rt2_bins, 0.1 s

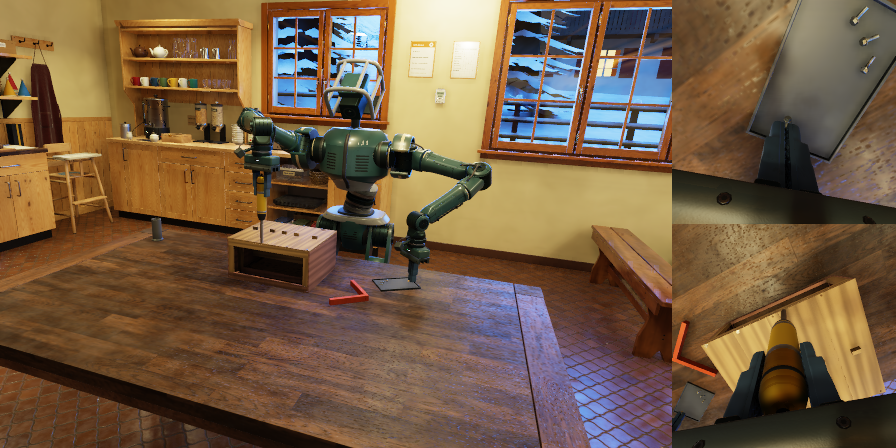R 565 -151 1081, 0 0 -100, -21 -98 0, 31. L 365 335 790, 0 0 -100, -73 -69 0, 2. Base. Camera 1799 502 1369, -92 -29 -27, -32 95 5

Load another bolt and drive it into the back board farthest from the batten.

0 128 128 128 128 128 128 254 128 128 129 128 128 128 255 128 128 128
